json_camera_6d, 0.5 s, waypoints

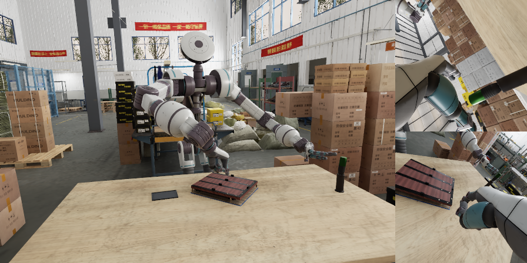R 94 210 1114, 3 98 19, 77 -15 62, 0, tips 44 95 117, 40 136 150, 8 50 80. L 766 139 1434, 66 8 -75, 75 -5 66, 119, tips 21 14 152, 30 -130 153, 6 -130 155. Base. Camera 630, -3 -98 -19
{"right": {"position": [0.094, 0.210, 1.114], "rotation": [-0.636, -0.130, 0.761, 0.771, -0.146, 0.619], "gripper": 0.000, "thumb": [0.044, 0.095, 0.117], "index": [0.040, 0.136, 0.150], "middle": [0.008, 0.050, 0.080]}, "left": {"position": [0.766, 0.139, 1.434], "rotation": [-0.020, 0.996, 0.092, 0.750, -0.046, 0.659], "gripper": 0.119, "thumb": [0.021, 0.014, 0.152], "index": [0.030, -0.130, 0.153], "middle": [0.006, -0.130, 0.155]}, "base": [0.000, 0.000, 0.000]}

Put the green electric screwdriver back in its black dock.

{"done": true}
